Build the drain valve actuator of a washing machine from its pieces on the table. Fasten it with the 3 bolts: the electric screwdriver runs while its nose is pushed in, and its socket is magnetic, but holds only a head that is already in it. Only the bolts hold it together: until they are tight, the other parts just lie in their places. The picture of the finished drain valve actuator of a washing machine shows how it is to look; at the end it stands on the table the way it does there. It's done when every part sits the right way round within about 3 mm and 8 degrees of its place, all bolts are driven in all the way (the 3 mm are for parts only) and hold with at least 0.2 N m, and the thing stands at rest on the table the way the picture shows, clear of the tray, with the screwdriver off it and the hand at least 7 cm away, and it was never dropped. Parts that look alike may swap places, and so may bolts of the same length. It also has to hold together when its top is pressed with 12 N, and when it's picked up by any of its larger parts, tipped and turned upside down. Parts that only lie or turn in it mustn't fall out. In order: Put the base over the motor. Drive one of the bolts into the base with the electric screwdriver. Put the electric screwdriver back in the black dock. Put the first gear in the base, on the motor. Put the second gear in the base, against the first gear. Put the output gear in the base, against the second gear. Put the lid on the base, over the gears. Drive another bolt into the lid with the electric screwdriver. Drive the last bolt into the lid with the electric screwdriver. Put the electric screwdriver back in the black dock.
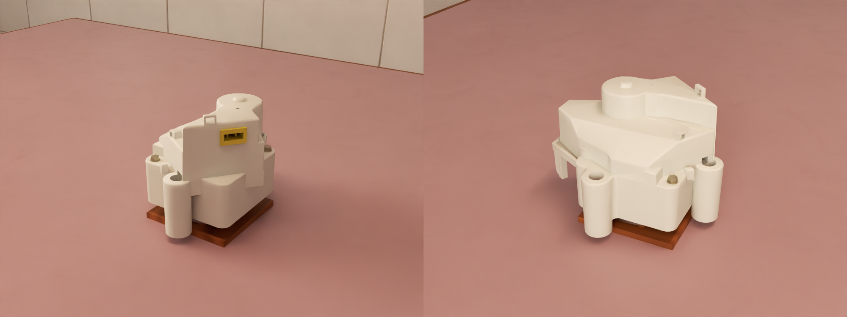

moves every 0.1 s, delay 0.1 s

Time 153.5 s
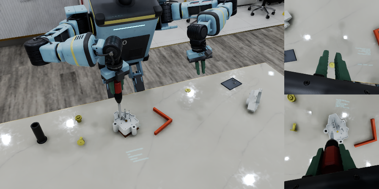C543 R472663434500600502578499563034e396618443 L577668476520597488403519488015e611609545

L548492511506500510500
R500499500 L543492510505500509500
L537494508504500507500
L527497505503500505500
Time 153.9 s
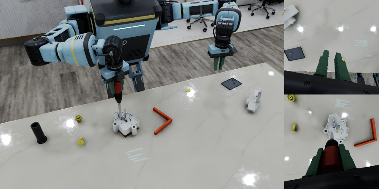C543 R472662434500600502578499563034e396618443 L597665481505600496401505489015e615614558

L518498503502500503500e500498502
L509498501501500501500
R500499500499500500500
hold
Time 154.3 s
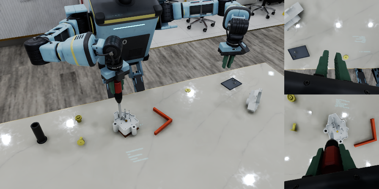C543 R472662434500600501578499563034e396618443 L606664483499600499401499489015e615614560

L500500500
hold
hold
hold
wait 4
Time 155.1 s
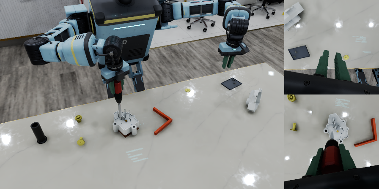C543 R472663434500600501578500563034e396618443 L606664483500600500401500489015e615614560

hold
hold
hold
hold
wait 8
